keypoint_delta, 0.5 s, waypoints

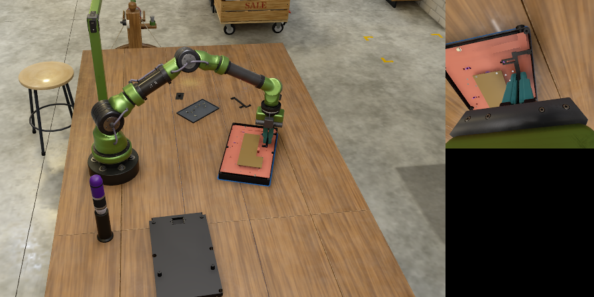R 196 1108 1506, 0 100 0, 98 0 -17, 7. Camera 1902, 2 61 79, 100 -3 0

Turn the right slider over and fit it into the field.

R499500501486501500515501495
